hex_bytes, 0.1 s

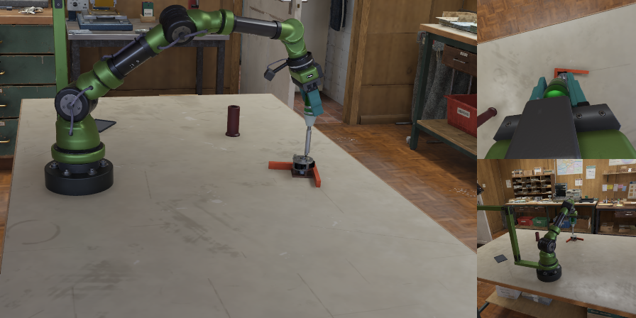R 227 447 1666, 36 93 10, 25 1 -97, 41. Camera 633, 2 34 94, 100 -5 0

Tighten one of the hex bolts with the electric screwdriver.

7EC8037F8800800800FD3
